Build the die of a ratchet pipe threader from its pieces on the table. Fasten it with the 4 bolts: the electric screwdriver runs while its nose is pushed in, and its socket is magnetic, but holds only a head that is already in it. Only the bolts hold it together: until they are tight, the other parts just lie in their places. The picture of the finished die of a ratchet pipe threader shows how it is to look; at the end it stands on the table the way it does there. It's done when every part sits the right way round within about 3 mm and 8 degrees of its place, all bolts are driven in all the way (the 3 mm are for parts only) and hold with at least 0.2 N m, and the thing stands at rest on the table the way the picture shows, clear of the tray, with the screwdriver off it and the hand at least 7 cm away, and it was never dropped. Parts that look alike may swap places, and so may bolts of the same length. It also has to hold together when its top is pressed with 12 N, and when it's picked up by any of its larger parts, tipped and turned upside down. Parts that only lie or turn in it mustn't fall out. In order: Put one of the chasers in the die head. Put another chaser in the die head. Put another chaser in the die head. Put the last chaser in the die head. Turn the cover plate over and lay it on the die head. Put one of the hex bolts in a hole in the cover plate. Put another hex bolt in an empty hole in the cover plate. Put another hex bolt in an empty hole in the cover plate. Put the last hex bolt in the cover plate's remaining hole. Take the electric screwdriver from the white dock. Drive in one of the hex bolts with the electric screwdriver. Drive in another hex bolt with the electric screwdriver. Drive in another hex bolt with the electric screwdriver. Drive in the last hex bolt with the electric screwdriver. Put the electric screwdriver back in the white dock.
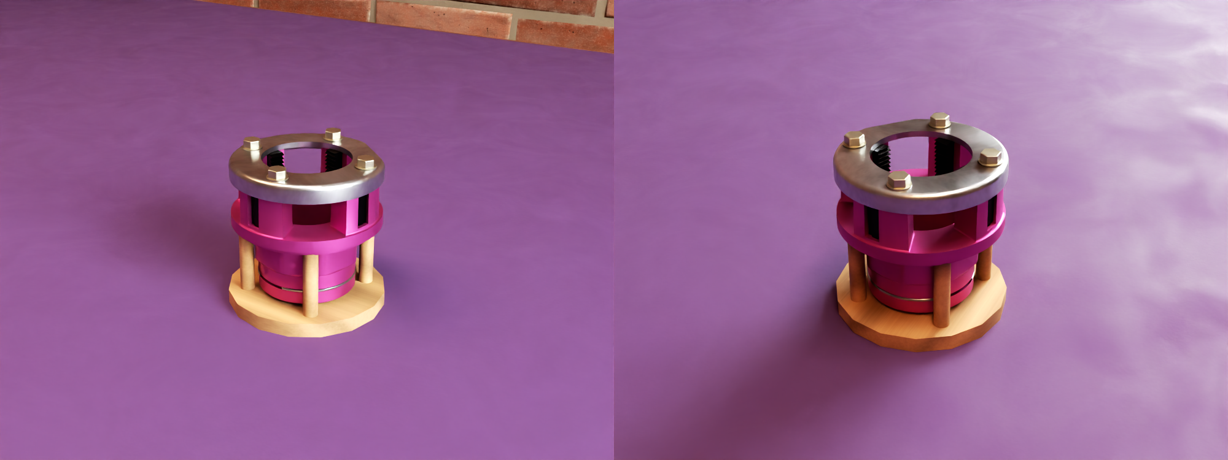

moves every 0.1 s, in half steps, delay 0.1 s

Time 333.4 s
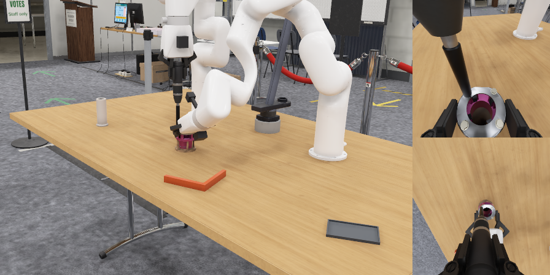C517 R475563632501600500591499542032e494486736 L483610629463551578591500543067e557502633

hold
hold
R499512502
hold
hold
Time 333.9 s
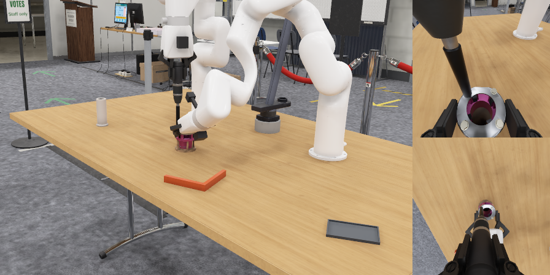C517 R475563632501600500591499542032e494486736 L483610629463551578591500543067e557502633

hold
hold
hold
hold
hold
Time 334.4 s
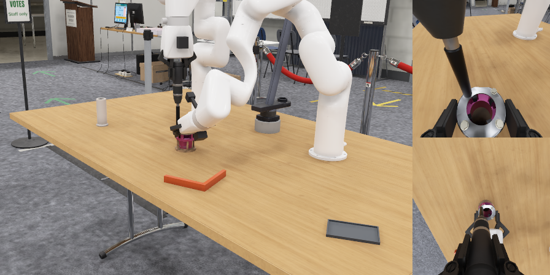C517 R475563632501600500590499543032e494486736 L483611629463551578591500543067e557502633

hold
hold
hold
R499510502
hold
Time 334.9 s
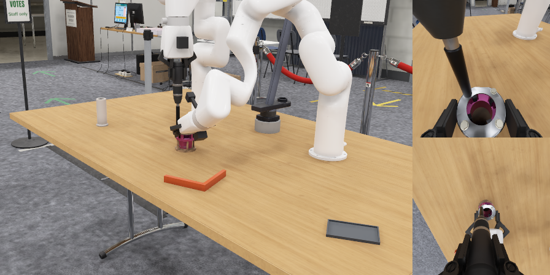C517 R475564632501600500591499542032e494486736 L483611629463551578591500543067e557502633

R499512502
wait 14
R499506502
R499498502
R502488501
R504476500
R515468496
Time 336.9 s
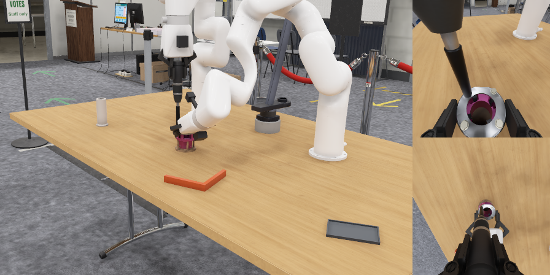C517 R475563632501600500591500542032e494486736 L483610629463551578591500542067e557502633

R532472489
R545492489
R549496486
R545496484
R529502492
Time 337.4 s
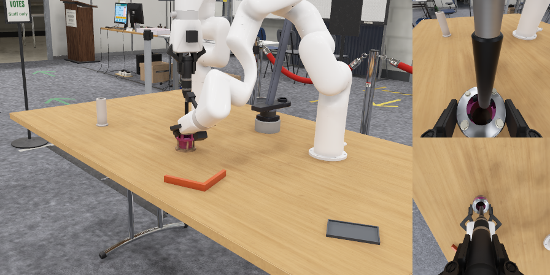C517 R484558630501600500591500542032e495486736 L483610629463550578591500542067e557502633

R515504496500500500500
hold
hold
R500498500
hold
